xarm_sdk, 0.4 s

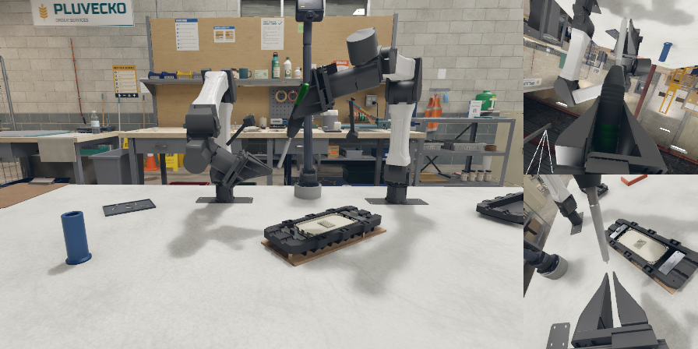R 271 -147 155, -8 83 -55, 99 2 -11, 8. L 293 -71 300, -26 -93 -26, 97 -24 -9, 35. Camera 1019 -143 312, -97 -3 -22, -3 100 0
right.set_servo_cartesian([271.3, -146.5, 154.6, -168.8, -55.8, 82.0])
right.set_gripper_position(94)
left.set_servo_cartesian([293.2, -70.7, 300.2, -161.0, 74.2, 94.4])
left.set_gripper_position(400)

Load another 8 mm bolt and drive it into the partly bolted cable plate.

right.set_servo_cartesian([315.8, -156.7, 122.0, -194.4, -43.5, 112.3])
right.set_gripper_position(7)
left.set_servo_cartesian([304.5, -71.5, 288.8, -162.9, 71.6, 94.3])
left.set_gripper_position(286)
